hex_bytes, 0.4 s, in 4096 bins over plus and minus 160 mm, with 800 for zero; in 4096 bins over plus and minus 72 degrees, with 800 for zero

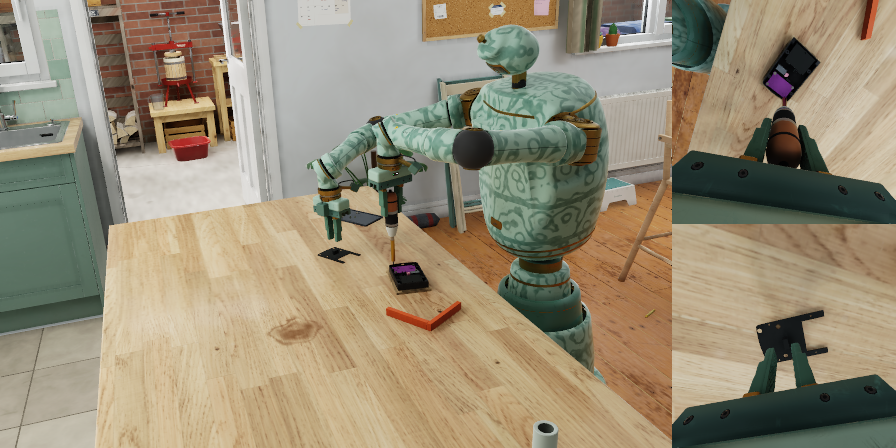R -50 747 1806, 3 100 -2, 70 -4 -71, 22. L 111 616 1650, 0 100 2, -84 1 -54, 35. Base. Camera 1566, -2 37 93, 100 6 0

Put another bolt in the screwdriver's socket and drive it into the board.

800800800800800800CDB80D806856800800800FF4800800800
